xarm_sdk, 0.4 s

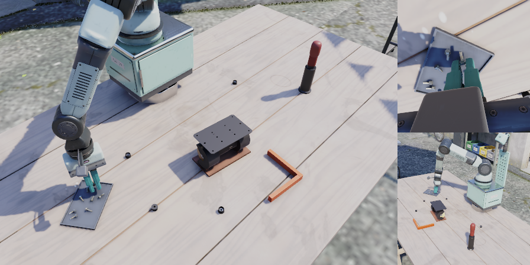R 262 -424 32, 14 -4 -99, 28 96 0, 8. Camera 879 -612 814, -51 49 -71, 70 71 -1
arm.set_servo_cartesian([262.0, -423.9, 32.0, -180.0, 8.5, 163.9])
arm.set_gripper_position(75)

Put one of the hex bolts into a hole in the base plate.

arm.set_servo_cartesian([291.3, -390.9, 71.2, -180.2, 15.8, 172.3])
arm.set_gripper_position(2)
